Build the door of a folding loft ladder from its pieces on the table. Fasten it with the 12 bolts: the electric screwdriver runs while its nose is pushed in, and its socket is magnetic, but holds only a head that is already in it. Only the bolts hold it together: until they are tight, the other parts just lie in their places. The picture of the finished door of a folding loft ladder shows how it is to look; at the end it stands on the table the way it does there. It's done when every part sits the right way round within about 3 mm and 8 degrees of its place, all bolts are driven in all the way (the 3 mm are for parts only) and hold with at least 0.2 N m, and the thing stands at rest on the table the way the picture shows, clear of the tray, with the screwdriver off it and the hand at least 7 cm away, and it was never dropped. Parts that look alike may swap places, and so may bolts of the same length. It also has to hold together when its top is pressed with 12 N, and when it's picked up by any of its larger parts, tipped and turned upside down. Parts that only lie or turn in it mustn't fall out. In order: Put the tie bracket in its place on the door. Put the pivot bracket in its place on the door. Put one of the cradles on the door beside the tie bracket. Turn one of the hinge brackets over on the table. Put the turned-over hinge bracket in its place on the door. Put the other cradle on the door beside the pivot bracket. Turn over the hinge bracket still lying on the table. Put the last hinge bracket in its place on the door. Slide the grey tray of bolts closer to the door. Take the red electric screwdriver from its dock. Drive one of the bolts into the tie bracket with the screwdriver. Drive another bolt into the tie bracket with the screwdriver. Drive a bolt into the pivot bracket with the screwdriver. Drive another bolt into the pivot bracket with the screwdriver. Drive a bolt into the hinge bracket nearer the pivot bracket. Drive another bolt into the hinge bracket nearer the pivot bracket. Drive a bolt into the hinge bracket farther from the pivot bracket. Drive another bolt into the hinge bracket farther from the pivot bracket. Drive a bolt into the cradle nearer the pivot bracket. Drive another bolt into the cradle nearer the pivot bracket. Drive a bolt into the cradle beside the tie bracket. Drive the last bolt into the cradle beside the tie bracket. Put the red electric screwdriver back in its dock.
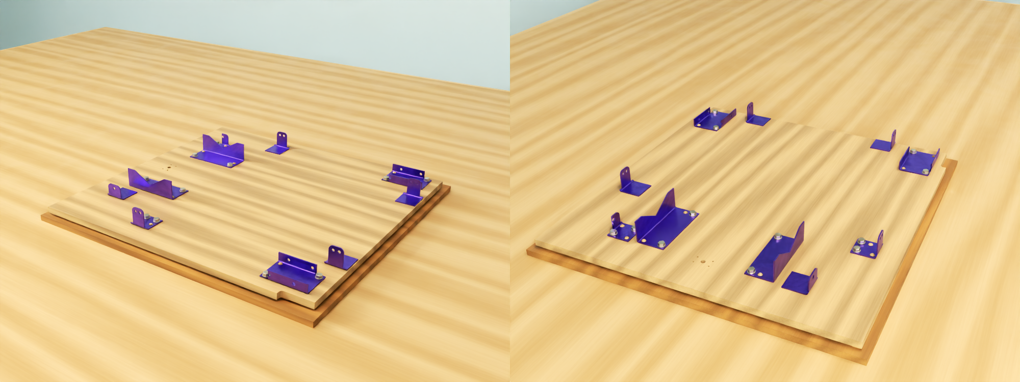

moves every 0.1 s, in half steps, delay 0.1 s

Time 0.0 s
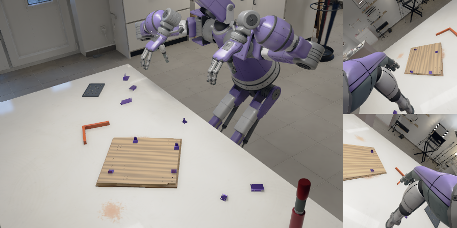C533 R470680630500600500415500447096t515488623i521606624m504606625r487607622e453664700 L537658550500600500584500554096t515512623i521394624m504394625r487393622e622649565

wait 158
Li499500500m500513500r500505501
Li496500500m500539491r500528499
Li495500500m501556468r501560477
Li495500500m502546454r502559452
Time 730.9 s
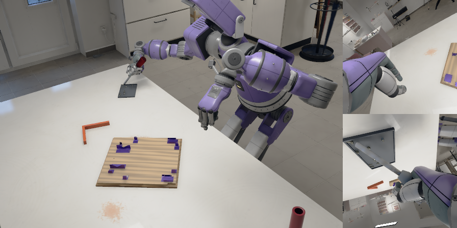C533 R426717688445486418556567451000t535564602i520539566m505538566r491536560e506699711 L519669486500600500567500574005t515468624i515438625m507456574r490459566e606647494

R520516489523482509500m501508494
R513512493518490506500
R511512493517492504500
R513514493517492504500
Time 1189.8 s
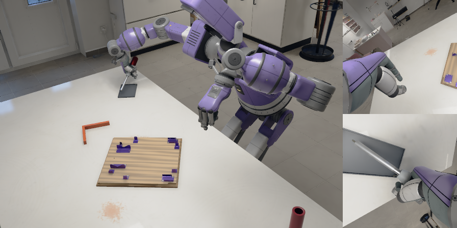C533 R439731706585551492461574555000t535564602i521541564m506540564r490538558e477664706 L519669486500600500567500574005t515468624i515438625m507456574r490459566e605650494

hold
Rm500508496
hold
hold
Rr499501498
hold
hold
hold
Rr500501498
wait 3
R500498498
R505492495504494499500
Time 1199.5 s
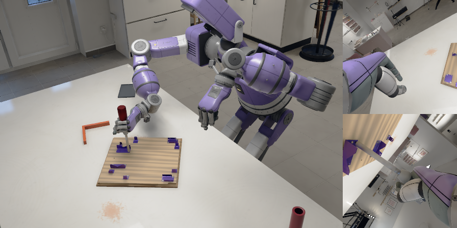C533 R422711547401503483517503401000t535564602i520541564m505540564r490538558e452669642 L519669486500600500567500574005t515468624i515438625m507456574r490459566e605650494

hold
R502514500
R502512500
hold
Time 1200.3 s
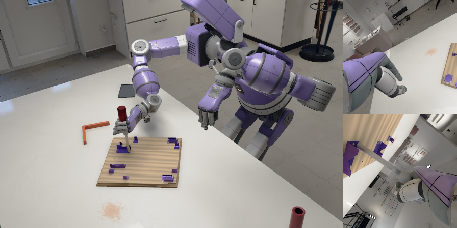C533 R422712547402504483517503401000t535564602i520541564m505540564r490538558e452669642 L519669486500600500567500574005t515468624i515438625m507456574r490459566e605650493

R502514500
hold
Rr500500498
hold
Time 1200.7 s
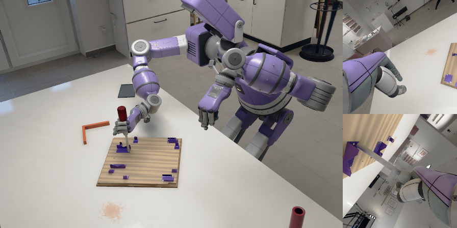C533 R422712547402504483517503401000t535564602i520541564m505540564r491538559e452669642 L519669486500600500567500574005t515468624i515438625m507456574r490459566e605650493

R502512501m501507495
hold
Ri501507495
R502514500
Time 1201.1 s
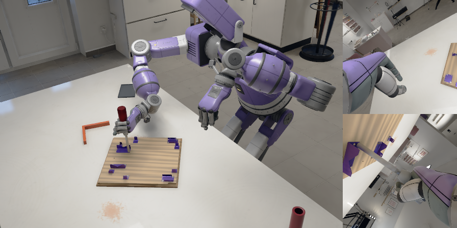C533 R422712547402504483517503402000t535564602i520541564m506540564r490537559e452669642 L519669486500600500567500574005t515468624i515438625m507456574r490459566e605650493

Rr499501498
hold
Rm500508496
hold
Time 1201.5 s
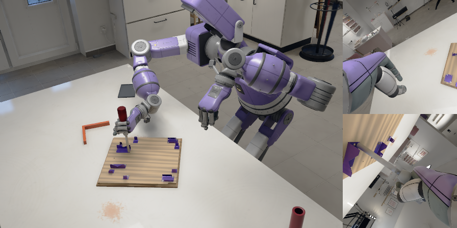C533 R422712547402504483517503402000t535564602i520541564m506540564r490538558e452669642 L519669486500600500567500574005t515468624i515438625m507456574r490459566e605650494

hold
hold
Rm499507496
hold
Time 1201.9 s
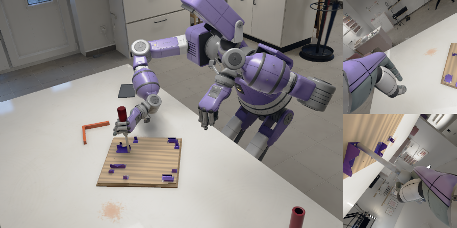C533 R422712547402504483517503402000t535564602i520541564m506540564r490538559e452669642 L519669486500600500567500574005t515468624i515438625m507456574r490459566e605650493

R502512501r501501498
hold
hold
hold
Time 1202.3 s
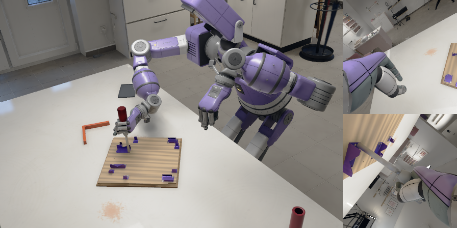C533 R422712547402504483517503402000t535564602i520541565m505540564r490538559e452669642 L519669486500600500567500574005t515468624i515438625m507456574r490459566e605650493

R502512500r500500497
Rm501507495
Ri501507494e500524502
hold
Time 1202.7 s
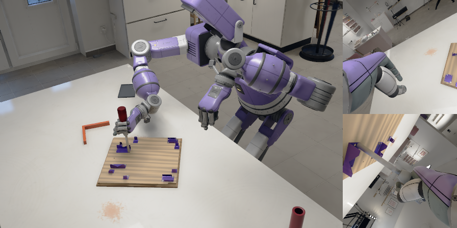C533 R422712547402504483517503402000t535564602i520541565m505540564r490538559e452670642 L519669486500600500567500574005t515468624i515438625m507456574r490459566e605650494

hold
hold
hold
hold
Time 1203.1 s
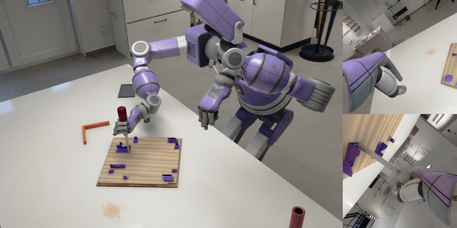C533 R422712547402504483517503402000t535564602i520541564m506540564r490537559e452671643 L519669486499600500567501574005t515468624i515438625m507456574r490459566e605651493

hold
hold
hold
Rr499501497
hold
hold
Rr500501497
hold
hold
Rm499508496
hold
hold
hold
hold
Ri501506494m501507496r501501497
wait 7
Rr500502498
hold
hold
Ri501507494r499501498
hold
hold
Rr500501497
hold
R502500501
R502458501
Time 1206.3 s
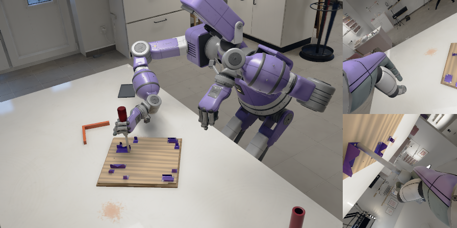C533 R422712547402504483517503401000t535564602i521541564m506540564r490538559e452671643 L519669486500600500567500574005t515468624i515438625m507456574r490459566e605651493

R502426501
R502432500
R502466500
R500486500m499507495
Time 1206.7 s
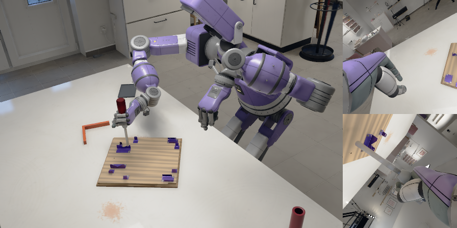C533 R423701547402503483517503402000t535564602i521541564m506540564r490537558e452665645 L519669486500600500567500574005t515468624i515438625m507456574r490459566e605651493

R498488500i500507494
Rr500502498
hold
R500498500
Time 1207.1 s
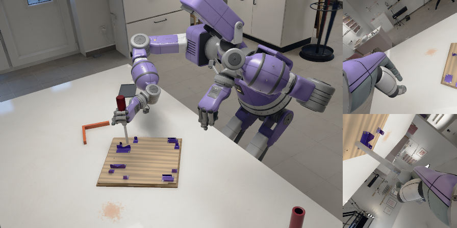C533 R422699547401503483517503401000t535564602i520541564m505540564r490537558e452663646 L519669486500600500567500574005t515468624i515438625m507456574r490459566e605651493

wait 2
Rm500508496
R499498502
R490490509500498500500
R472476521
R455460535500496502500
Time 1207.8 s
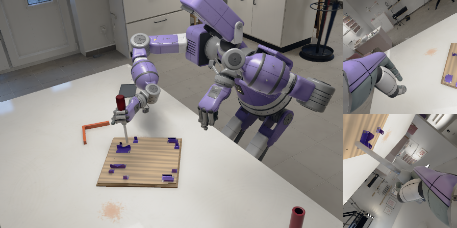C533 R422698548402503483517503402000t535564602i520541564m505540564r490538559e452663647 L519669486500600500567500574005t515468624i515438625m507456574r490459566e605651493

R442448552501492504500
R434438569499490506500i501506494m501507496
R430434586499490506500
R431434602499492506500
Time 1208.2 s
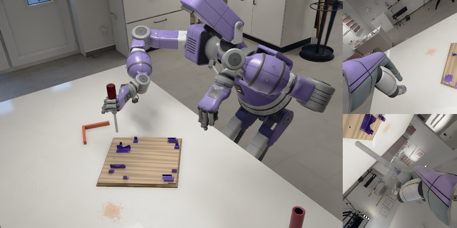C533 R410688558402499478522504403000t535564602i520541564m505540564r490538559e453657661 L519669486500600500567500574005t515468624i515438625m507456574r490459566e605651493

R442442612499494506500
R448450621499496506500
R457462623500496508500
R467474616499498506500
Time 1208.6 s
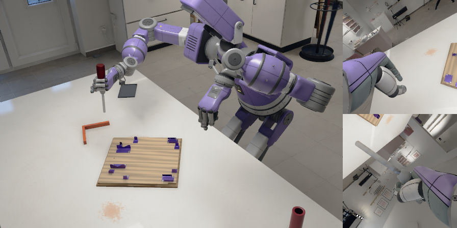C533 R398676581404494473526505404000t535564602i520541564m506540564r490538559e461656685 L519669486500600500567500574005t515468624i515438625m507456574r490459566e605651493

R476488602501502504500m499507495
R485492575501504504500
R489496552r499501497
R496500526
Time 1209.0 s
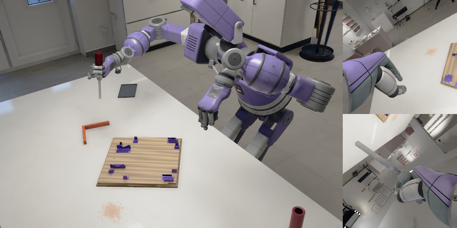C533 R392672602404489474526507404000t535564602i520541564m505540564r490538559e471662700 L519669486500600500567500574005t515468624i515438625m507456574r490459566e605651493

hold
R499500502
hold
hold
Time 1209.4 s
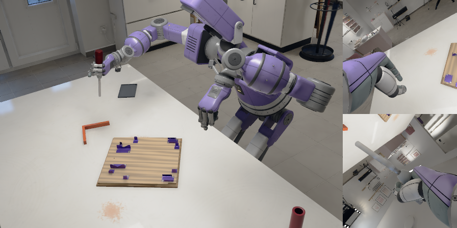C533 R392672605404489474525507404000t535564602i520541564m505540564r490537558e473663702 L519669486500600500567500574005t515468624i515438625m507456574r490459566e605651493

Rr500502497
hold
R499498504
R498498525504502499500m500508496r500501498
R494500561508504498500i501507494
R492502600512506497500
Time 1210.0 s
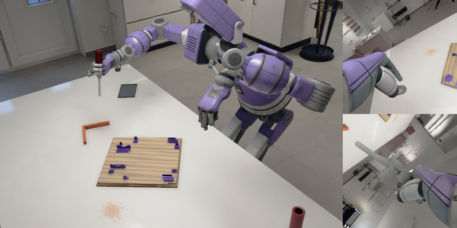C533 R391672607404489474525508403000t535564602i520541564m505540564r490538558e474663703 L519669486500600500567500574005t515468624i515438625m507456574r490459566e605651493

R493510629516510496500
R498518640517512492500
R503526637518514490500e576528546
R506526616516514490500 Le500500500
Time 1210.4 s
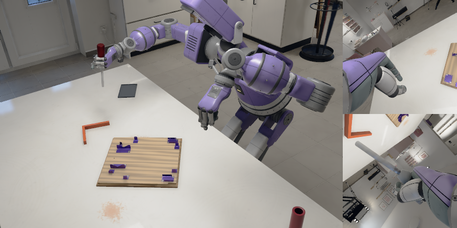C533 R390674632402493480519517403000t535564602i521541564m505540564r490538558e488667714 L519669486500600500567500574005t515468624i515438625m507456574r490459566e605651493

R506518579510510491500r501502498e544522521
R502508536505506495500 Le502494501
R500506510
R498498500
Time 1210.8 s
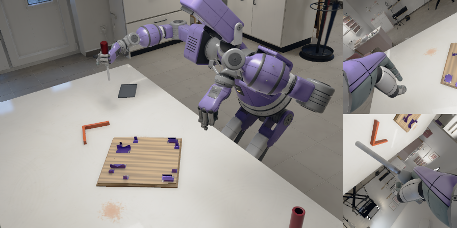C533 R392678649401500486513524404000t535564602i521541564m505540564r491538558e497671719 L519670486500600500567500574005t515468624i515438625m507456574r490459566e604651493

hold
Rr499501498
R500500502
R504504518501502498500
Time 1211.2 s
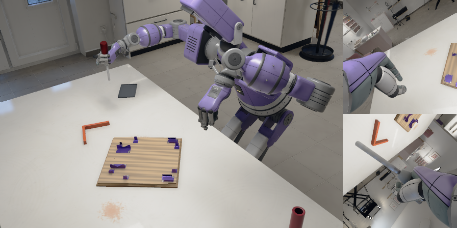C533 R392678649401500487513525404000t535564602i521541564m505540564r490538559e497671719 L519669486500600500567500574005t515468624i515438625m507456574r490459566e605651493

R510512551506506492500e529518512
R518526596511514487500 Le500500500
R531540634514520482500m501507496e577536521
R546550654515526478500e588544517
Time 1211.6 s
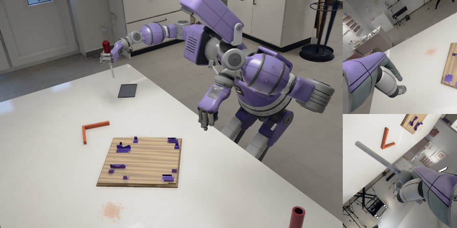C533 R394682664400506494508530405000t535564602i521541564m505540564r490538559e504673721 L519669486499600500567500574005t515468624i515438625m507456574r490459566e604651493

R557562659515528474500e591546512
R558556636513526475500e579532506
R550544599510522479500
R528520549504512489500m499507496
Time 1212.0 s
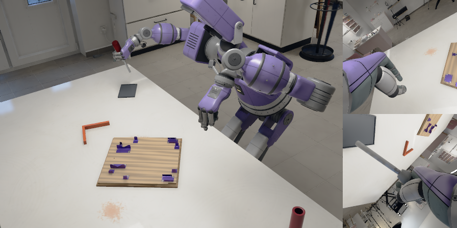C533 R406695695403521513496539408000t535564602i521541564m506540564r490538559e522682724 L519669486500600500567500574005t515468624i515438625m507456574r490459566e605651494

R510508516
R500500502
R500498498500502498500
hold
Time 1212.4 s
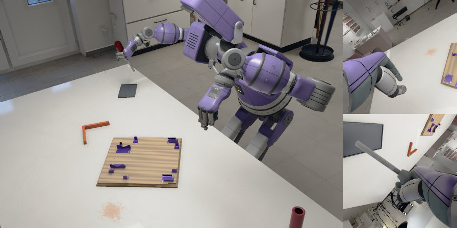C533 R408697699404524517494540408000t535564602i521541564m505540564r490538559e526683724 L519669486500600500567500574005t515468624i515438625m507456574r490459566e605650494

R500498498
R500508500i500507494
R500522500
R500540500
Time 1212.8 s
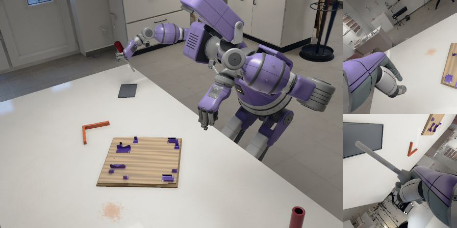C533 R408698699405524517493540408000t535564602i520541564m505540564r490538559e526682724 L519669486500600500567500574005t515468624i515438625m507456574r490459566e605650494

R500558500
R500566500
R500564502
R502546501i501507494
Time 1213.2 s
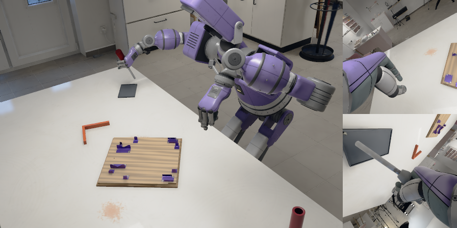C533 R408710699405524518493540408000t535564602i520541564m505540564r490538559e526686723 L519669486500600500567500574005t515468624i515438625m507456574r490459566e605650494

R502528500
R502512500
hold
hold
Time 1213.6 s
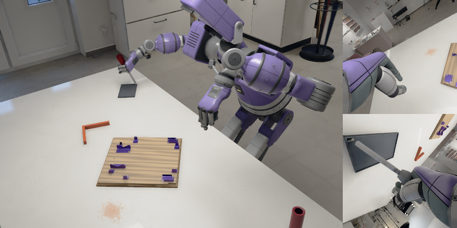C533 R408716699404524517493540408000t535564602i520541564m505540564r490538559e527688723 L519669486500600500567500574005t515468624i515438625m507456574r490459566e605650494

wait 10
Ri501507494m500507495
hold
hold
hold
hold
hold
hold
hold
hold
Rm500508496
R507496503497498503500
R512494507492494508500r501501498
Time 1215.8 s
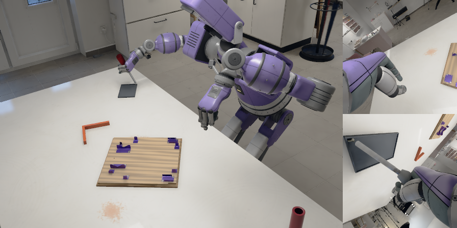C533 R408716699404524517493540408000t535564602i521541564m505540564r490538559e527688723 L519669486500600500567500574005t515468624i515438625m507456574r490459566e605650494

R517492512486492511500
R520490514483490516500
R524488513481490517500
R524488513483490516500
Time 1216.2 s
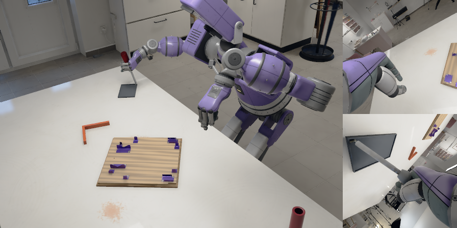C533 R412714702402516510495530405000t535564602i521541564m506540564r491538559e531698719 L519669486500600500567500574005t515468624i515438625m507456574r490459566e605650494

R524488513483490516500r499501497
R522490513484490518500
R519492512485492516500
R514494509488492511500r500502498
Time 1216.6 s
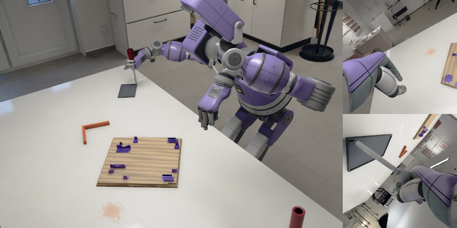C533 R417711704400504501499518402000t535564602i521541564m506540564r490537558e535709712 L519669486500600500567500574005t515468624i515438625m507456574r490459566e605650494

R507502504
R502508501
R498508500
R492504500500502500500
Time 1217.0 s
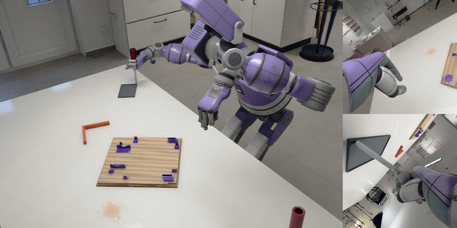C533 R418712705400500499501514401000t535564602i521541564m506540564r490538558e535713709 L519669486500600500567500574005t515468624i515438625m507456574r490459566e605650494

R482502500
R473502500500504498500
R469498499500504498500m500507496
R469498497
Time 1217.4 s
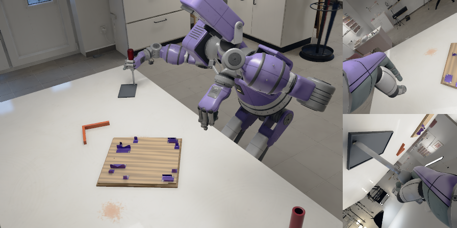C533 R414713705400500501499514401000t535564602i521541564m506540564r490538558e532713710 L519669486500600500567500574005t515468624i515438625m507456574r490459566e605650494

R469498497500504500500
R469498497r499501498
R469500497500504498500
R469500499500504498500
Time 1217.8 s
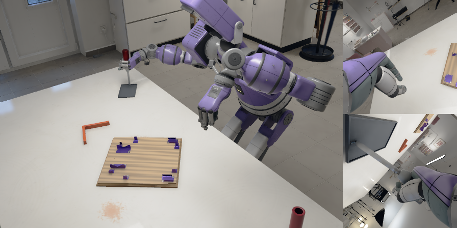C533 R407712704400499503497514401000t535564602i521541564m506540564r490538558e527713710 L519669486500600500567500574005t515468624i515438625m507456574r490459566e605650494

R469500499500504498500
R469500499500504500500
R470500497500504500500
R473500498
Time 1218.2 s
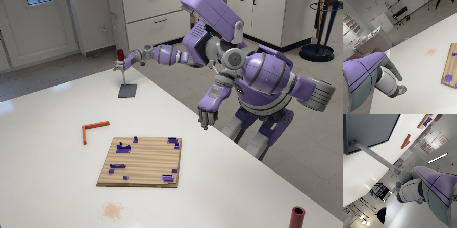C533 R400712704400499506494514401000t535564602i521541564m506540564r490538558e521712710 L519669486500600500567500574005t515468624i515438625m507456574r490459566e605650494

R482500502500502498500
R490500511r500501498
R497500515
R501498514
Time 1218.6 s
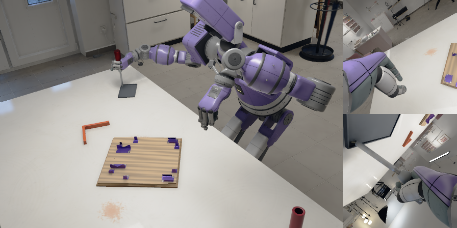C533 R397713705400500507493514401000t535564602i521541564m506540564r490538558e517711710 L519669486500600500567500574005t515468624i515438625m507456574r490459566e605650494

R500498510
R500498508r500502498
R499494504
R500492502
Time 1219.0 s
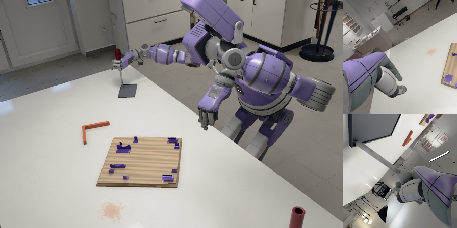C533 R397712707400500507493513401000t535564602i521541564m506540564r490538558e517711710 L519669486500600500567500574005t515468624i515438625m507456574r490459566e605650494

R501488498
R501488496502500500500
hold
Rm499507496
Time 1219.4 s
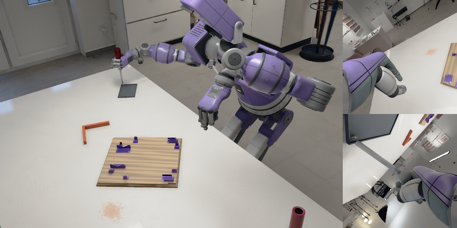C533 R397710707400500507493514401000t535564602i521541564m506540564r490538559e517710711 L519669486500600500567500574005t515468624i515438625m507456574r490459566e605650494

hold
hold
Rr500501498
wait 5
Rm500507495
hold
hold
hold
